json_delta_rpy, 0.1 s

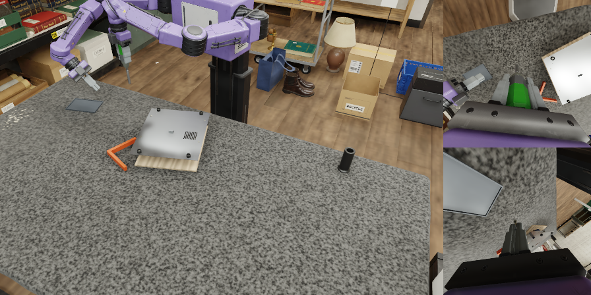R 493 -325 107, -24 62 -75, -89 17 42, 2. L 426 -166 275, -2 1 -100, 18 98 0, 33. Base. Camera 1252 941 919, -62 -45 -65, -60 80 1

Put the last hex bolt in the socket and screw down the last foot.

{"right": {"position": {"x": -2.7, "y": 4.6, "z": -0.2}, "rotation": {"roll": 0.2, "pitch": 4.8, "yaw": -4.9}}, "left": {"grip": 0.25}}
